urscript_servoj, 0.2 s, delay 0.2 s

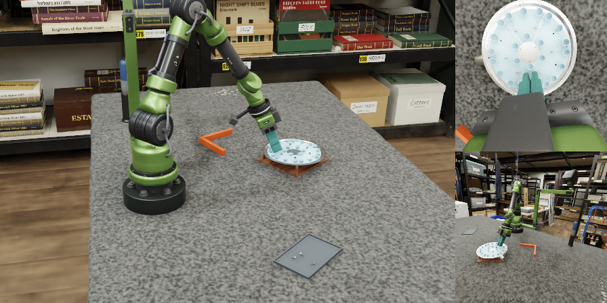R joints -41 23 -14 122 -36 22 56, 388 153 814, 39 -8 -92, -10 -99 4, 6. Camera -90 -1337 1534, 19 88 -43, 98 -21 1
servoj([-0.7206, 0.4056, -0.2372, 2.1309, -0.6305, 0.3919, 0.9815])
rq_move(238)

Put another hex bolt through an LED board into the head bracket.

servoj([-0.7204, 0.4040, -0.2367, 2.1306, -0.6306, 0.3934, 0.9804])
rq_move(222)
